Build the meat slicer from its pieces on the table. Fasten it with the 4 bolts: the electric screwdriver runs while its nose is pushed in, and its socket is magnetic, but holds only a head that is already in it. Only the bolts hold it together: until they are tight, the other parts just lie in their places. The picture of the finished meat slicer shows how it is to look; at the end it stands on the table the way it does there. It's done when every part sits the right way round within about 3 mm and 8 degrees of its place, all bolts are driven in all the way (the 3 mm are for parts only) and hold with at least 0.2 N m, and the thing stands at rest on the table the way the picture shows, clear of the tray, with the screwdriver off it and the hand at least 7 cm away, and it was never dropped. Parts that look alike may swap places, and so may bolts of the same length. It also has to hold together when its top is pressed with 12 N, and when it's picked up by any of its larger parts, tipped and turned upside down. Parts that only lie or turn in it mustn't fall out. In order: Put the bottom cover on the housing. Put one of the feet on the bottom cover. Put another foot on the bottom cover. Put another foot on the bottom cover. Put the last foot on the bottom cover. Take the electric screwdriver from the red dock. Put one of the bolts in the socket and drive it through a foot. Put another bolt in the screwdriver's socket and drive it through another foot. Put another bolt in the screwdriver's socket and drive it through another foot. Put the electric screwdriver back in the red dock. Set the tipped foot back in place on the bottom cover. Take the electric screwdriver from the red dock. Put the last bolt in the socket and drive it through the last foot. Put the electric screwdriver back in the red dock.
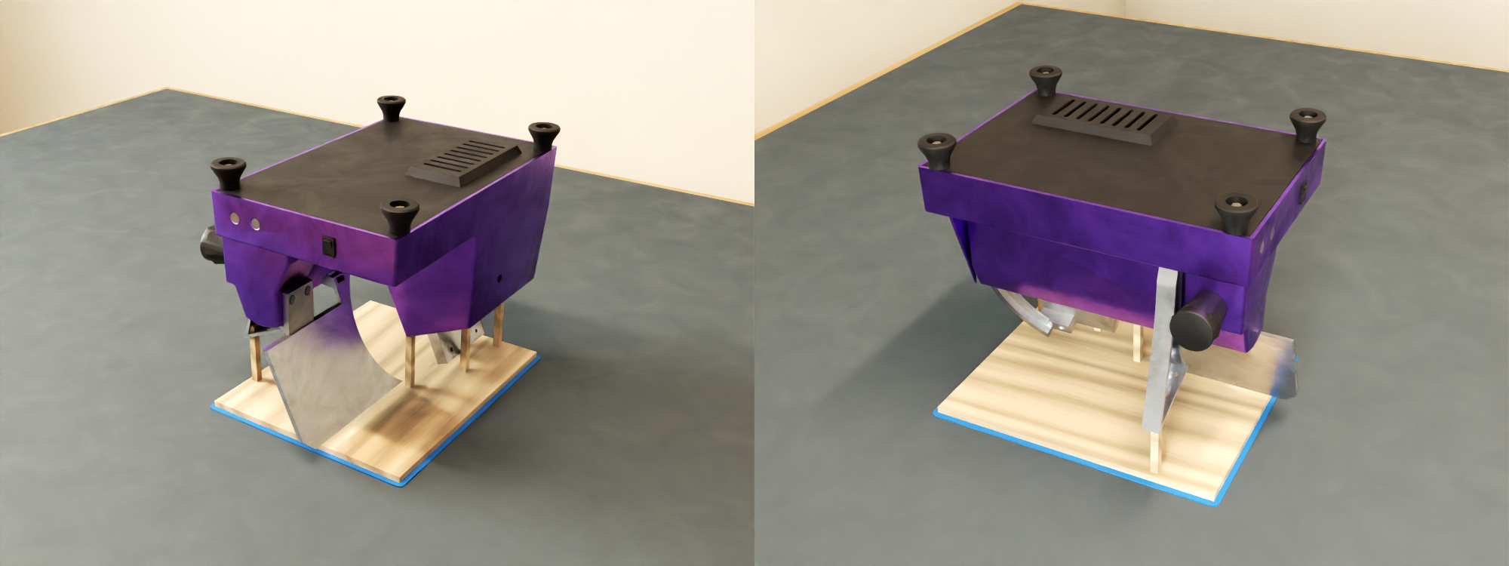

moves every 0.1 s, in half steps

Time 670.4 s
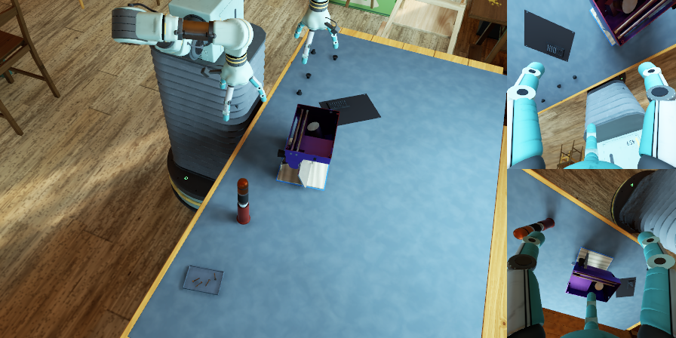C552 R489729496500600500540500592142t500418647i571541647m429541647e418666500 L552727561499600500460500408142t500582647i571459647m429459647e558681630

R498498502 L498498504
hold
hold
R498496504
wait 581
B500499500
B500494500
B501487500
B502479500
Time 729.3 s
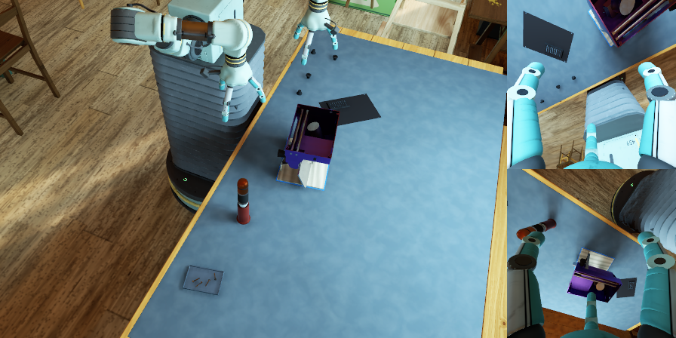C552 R488729495500600500540500592142t500418647i571541647m429541647e417666497 L552727559499600500460500408142t500582647i571459647m429459647e557681627

L495498494 B502471500
B502464500
B503458500
B503453500
B503448500
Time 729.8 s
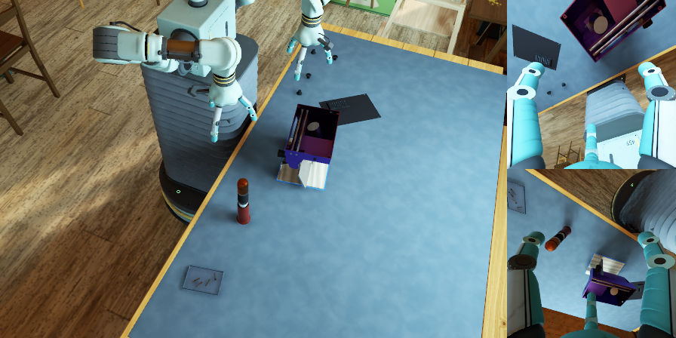C552 R480729473500600500540500592142t500418647i571541647m429541647e411666478 L544727537499600500460500408142t500582647i571459647m429459647e550681608

B504444500
B504441501
B504438501
B504437500
B504437500
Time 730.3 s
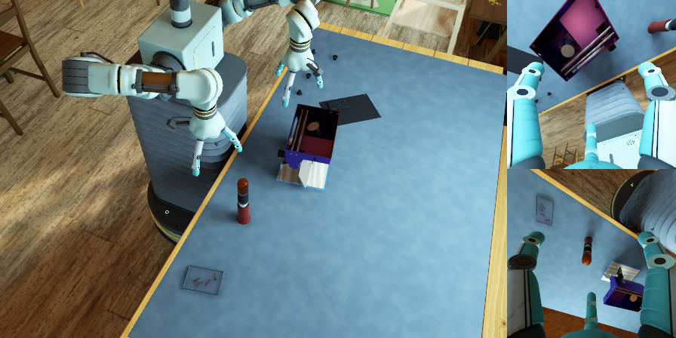C552 R469730441500600500540500592142t500418647i571541647m429541647e400666448 L533727506499600500460500408142t500582647i571459647m429459647e539681578

B504439500
B504441500
R501496506 B504444500
B504447500
B503452500
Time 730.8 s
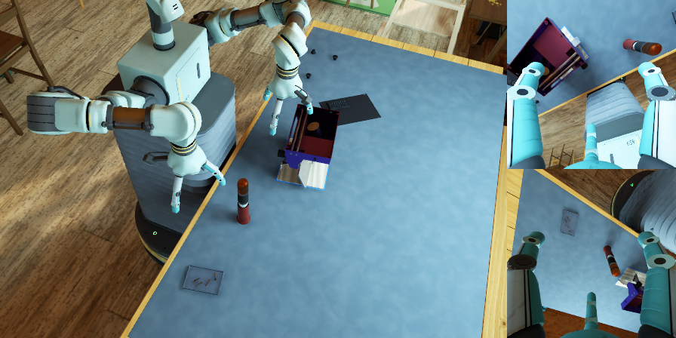C552 R460730415500600500540500592142t500418647i571541647m429541647e390666419 L523727480499600500460500408142t500582647i571459647m429459647e529681549

B503458500
B502464500
B502471500
B502479501
B501487500
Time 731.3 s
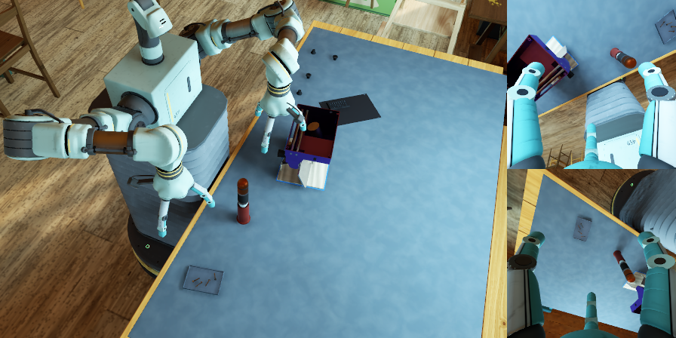C552 R454730398500600500540500592142t500418647i571541647m429541647e384666402 L517727462499600500460500408142t500582647i571459647m429459647e523681533

B500494500
hold
hold
hold
hold
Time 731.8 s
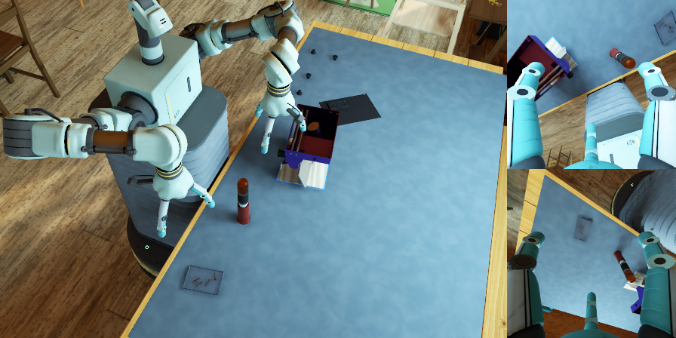C552 R454729398500600500540500592142t500418647i571541647m429541647e383666400 L517727462499600500460500408142t500582647i571459647m429459647e522681531

hold
hold
hold
hold
hold
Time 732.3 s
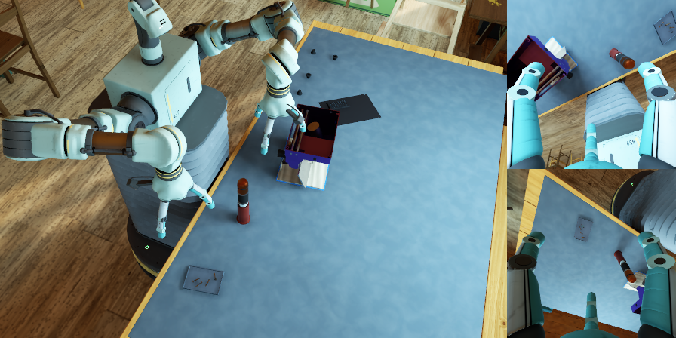C552 R453729397500600500540500592142t500418647i571541647m429541647e383666400 L517727462499600500460500408142t500582647i571459647m429459647e522681531

hold
hold
hold
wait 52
R496498502
R494498501502500498500
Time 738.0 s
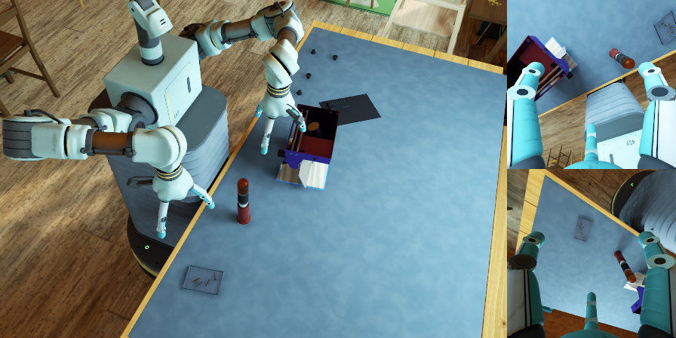C552 R453730397500600500540500592142t500418647i571541647m429541647e383666400 L517727462499600500460500408142t500582647i571459647m429459647e522681531

R488500499504502498500
R482500498506502497500
R477502494508504495500
R473504494511502493500
R469508493513502493500
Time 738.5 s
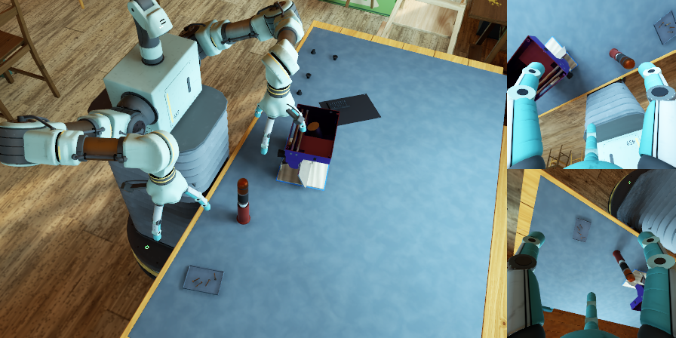C552 R451730396502600504541496591142t500418647i571541647m429541647e378670399 L517727462499600500460500408142t500582647i571459647m429459647e522681531

R467512493515502493500
R465516495517502490500
R466520499521500490500
R468524503523498488500
R472528504525496486500
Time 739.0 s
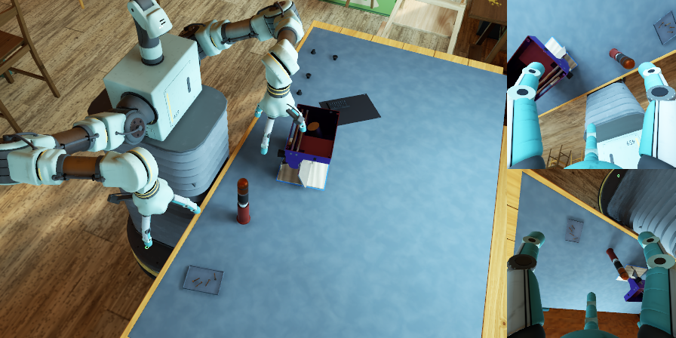C552 R444734395510598518541480589142t500418647i571541647m429541647e369681395 L517727462499600500460500408142t500582647i571459647m429459647e522681531

R477532510527492486500
R483536516529488485500e475586470
R490538523531484485500e485594467
R500538528531480483500e495602462
R509538533531476483500e507602463
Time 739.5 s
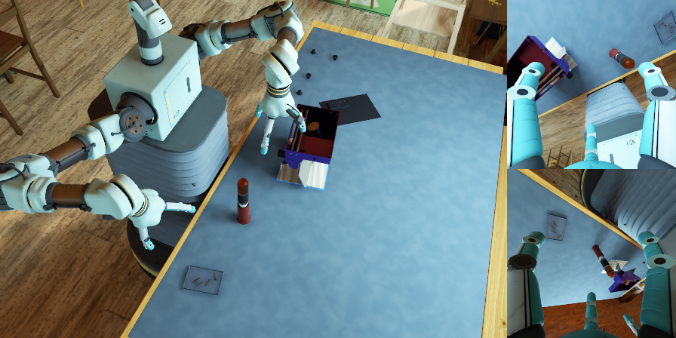C552 R441742398518590539530457585142t500418647i571541647m429541647e362699390 L517727462499600500460500408142t500582647i571459647m429459647e522681531

R517536539531472483500e521600460
R524532542529468483500e535596461
R532528545525464484500e549590460
R538524545519462484500
R544520542513462485500
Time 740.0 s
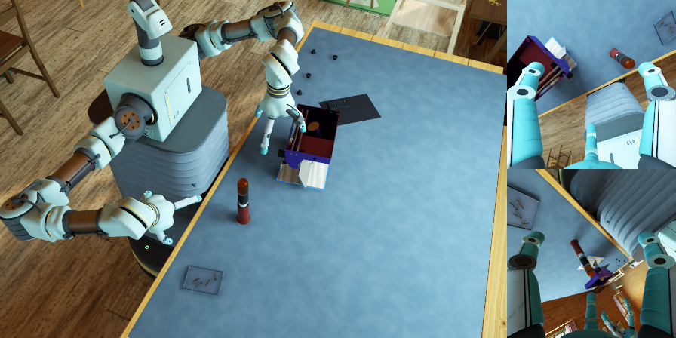C552 R445748406518580558508440580142t500418647i571541647m429541647e369717382 L517727462499600500460500408142t500582647i571459647m429459647e522681531

R546518538505462486500e577558465
R549516534497464488500e584546469
R553512529491464489500e588530472 Le500500496
R554508523485466489500
R558504521479466490500e592500478
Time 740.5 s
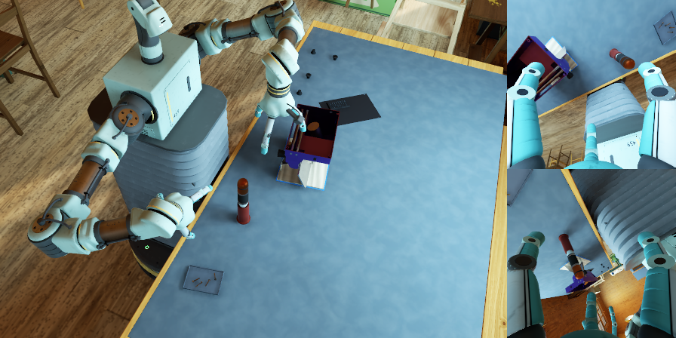C552 R455753412508578562482440578142t500418647i571541647m429541647e383727377 L517727462499600500460500408142t500582647i571459647m429459647e523681531

R564490518471464489500e603480479 Le495502494
R564488514467466491500e597464485
R555488509467472493500e584462493
R549484506467474493500e576456497
R542480502465476493500
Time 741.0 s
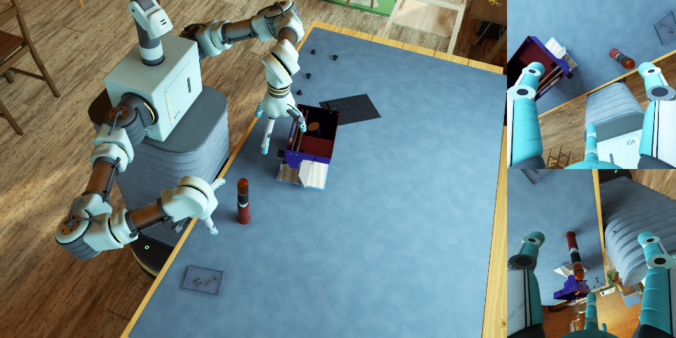C552 R468752414501589546460458581142t500418647i571541647m429541647e402721374 L517727462499600500460500408142t500582647i571459647m429459647e522681531

R538476501465480495500e563444504
R536474499465482495500
R534472495467484495500e547436510
R530472493468486497500
R523470492470488497500e535440513
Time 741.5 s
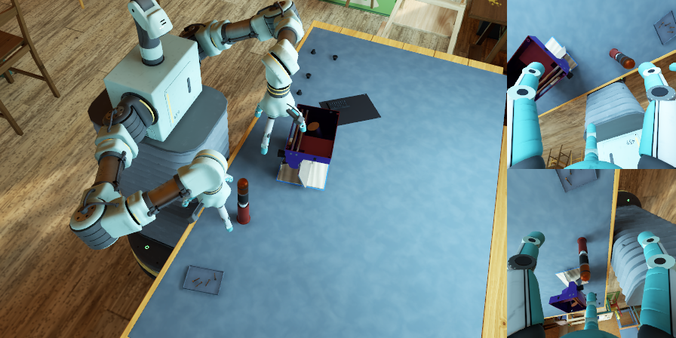C552 R474748413499596527449477583142t500418647i571541647m429541647e412710375 L517727462499600500460500408142t500582647i571459647m429459647e522681531

R519470492472490496500
R517470492474490496500e524448516
R513474493476492498500
R511476493480494500500
R508478495484496499500
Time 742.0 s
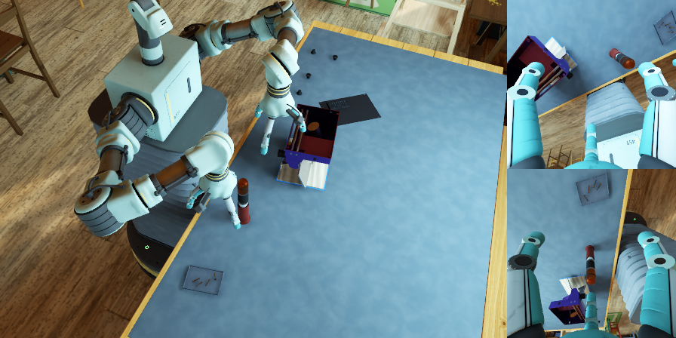C552 R479743410500600506442495582142t500418647i571541647m429541647e417700378 L517727462499600500460500408142t500582647i571459647m429459647e522681531

R506482495488498499500e509472509
R502486498490498499500
hold
R500494502
hold
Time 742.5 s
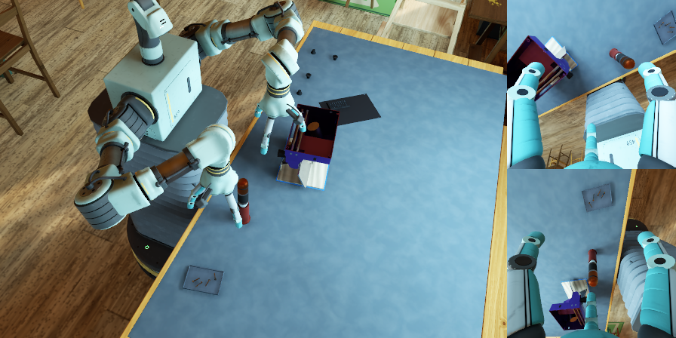C552 R480740408500600500441500581142t500418647i571541647m429541647e418696379 L517727462499600500460500408142t500582647i571459647m429459647e522681531

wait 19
Li499500500m501500500
L503500510500496500500t500499500
L510502519500492500500t500497500i498501500m502501500
L523510538500484500500t500495501i494504502m506504502
L535518557500476500500t500488504i485509505m515509505
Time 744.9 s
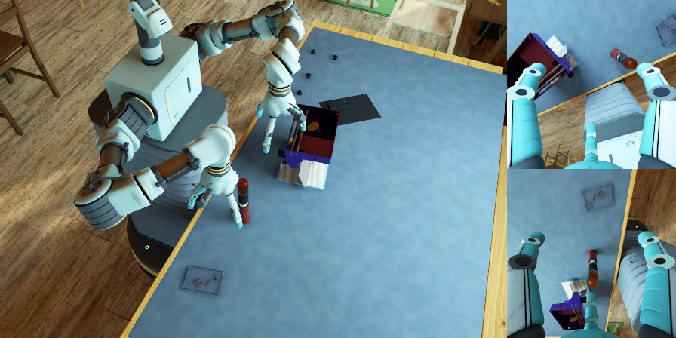C552 R480740408500600500441500581142t500418647i571541647m429541647e418696379 L518728464499600500464500407141t500579647i568460647m432460647e523681533

L549528576500466500500t500478504i471517505m529517505
L560532589500458500500t500472503i463521501m537521501
L565536597500452500500t500473500i465520496m535520496
L567538600500450500500t500477496i473516491m528516491
L565540605500450500500t500508495i518490496m482490496
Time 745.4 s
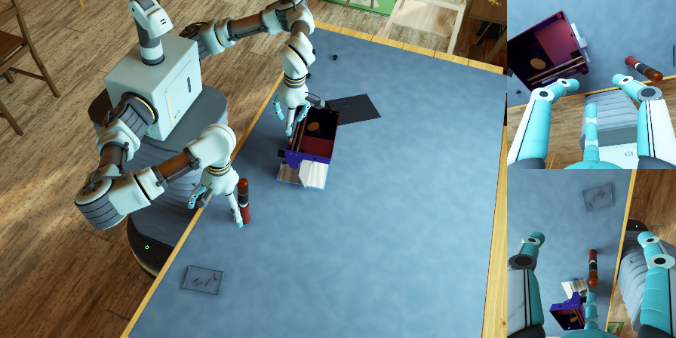C552 R480740408500600500441500581142t500418647i571541647m429541647e418696379 L529734478499600500488500401054t500545651i526485649m474485649e531687550

L565538605500452500500t500509497i519489499m481489499
L563538605500452500500t500514498i524486500m475486500e523544596
L563538603500452500500t500500499i504497499m495497499
L563540603500450500500t500504500i507496500m493496500
L563540601502450500500t500501500i503498500m497498500
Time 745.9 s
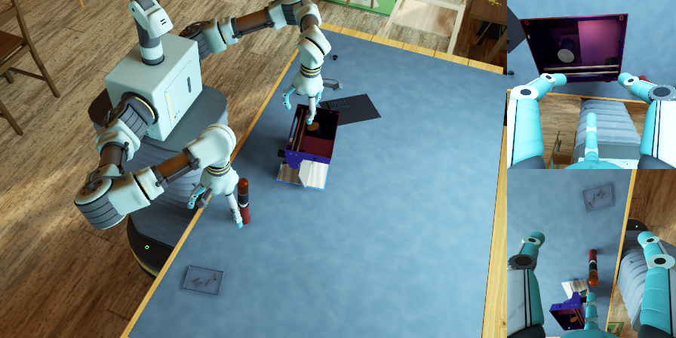C552 R480740408500600500441500581142t500418647i571541647m429541647e418696379 L544743501499600499526500404087t500553646i544475647m456474647e536695571

L563538601502450498500t500508500i509495500m491495500
L565538599502450500500t500502500i503499500m498499500
L567538598500452498500t500502500i503499500m498499500
L569540600500452500500t500497500i498501500m502501500
L569540600500452500500t500495500i496502500m504502500
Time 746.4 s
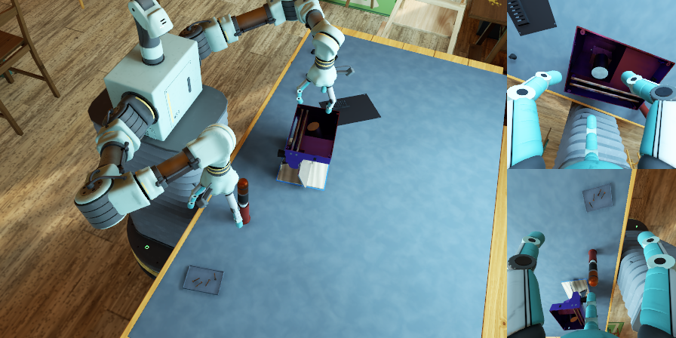C552 R480740408500600500441500581142t500418647i571541647m429541647e418696379 L558751521499600500558500418098t500557647i550472647m451471647e535702588

L569538600500450500500t500490500i488506500m511506500
L569540600500450498500t500480498i476514497m524514497
L567544600500450498500t500473495i468519491m532519491
L565552597502452500500t500504500i505497500m495497500
L562558593502450500500t500506502i509495503m491495503
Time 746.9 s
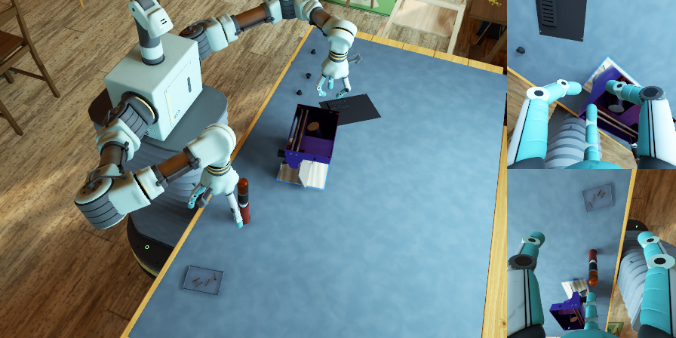C552 R480740409500600500441500581142t500418647i571541647m429541647e418696379 L572760541499600499582500443043t500534644i524486643m476486643e533709600

L558566589502450500500t500513503i517490504m483490504
L556570585500450498500t500501501i504498501m496498501
L554574584500452498500t500501500i502499500m498499500
L554576584500452498500t500498500i498501500m502501500
L552578584500452498500t500496499i495503499m505503499
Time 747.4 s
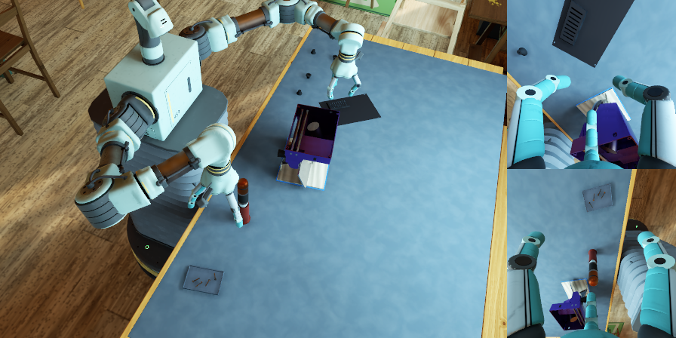C552 R480740409500600500441500581142t500418647i571541647m429541647e418696379 L584775559499600499597501475072t500544647i538478647m462478647e531718606

L552578584500452500500t500492499i489506498m511506498
L553578582500450500500t500484496i480511494m520511494
L553578582502452498500t500480494i477513491m524514491
L549574576502454498500t500503501i506497502m494497502
L540568569502460498500t500509504i512493505m488493505
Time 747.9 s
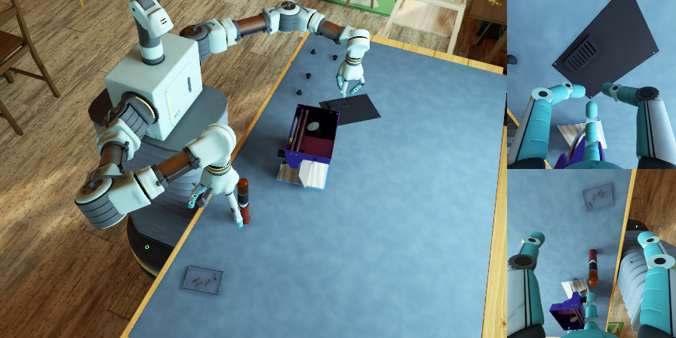C552 R480740409500600500441500581142t500418647i571541647m429541647e418696379 L595792575499600499600501509029t500526643i518489641m482490641e532727606

L531552553500468498500t500511504i514492505m485491505
L521536538500476498500t500504501
L512518521
hold
hold
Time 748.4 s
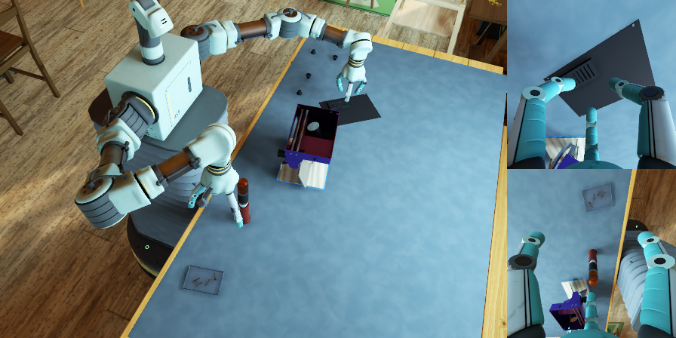C552 R480740409500600500441500581142t500418647i571541647m429541647e418696379 L600800583500600499597500525058t500538647i532482646m468481646e533731604

hold
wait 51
L496498500
L496508502
L493522507
L489538513500498500500
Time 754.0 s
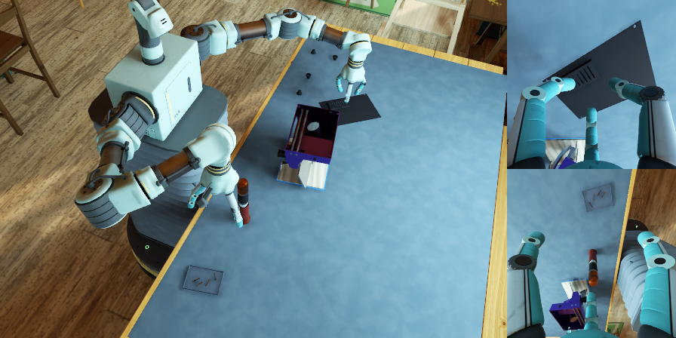C552 R480740409500600500441500581142t500418647i571541647m429541647e418696379 L600802584500600499597500525058t500538647i532482646m468481646e533732604

L485552515
L487552513
L489550509
L494536505
L496526502
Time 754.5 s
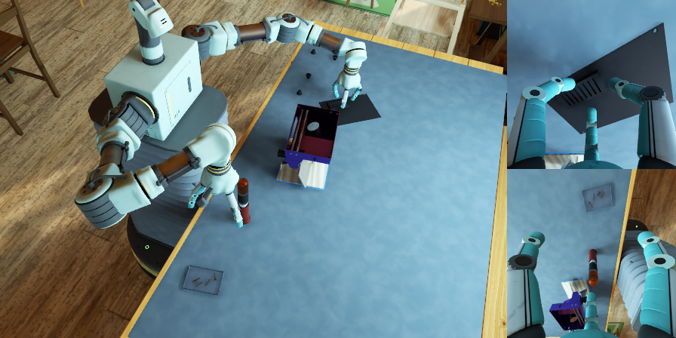C552 R480740409500600500441500581142t500418647i571541647m429541647e418696379 L598812586500600499597500526058t500538647i532482646m468481646e531737605

hold
hold
hold
hold
hold
L498498500
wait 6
L496500500
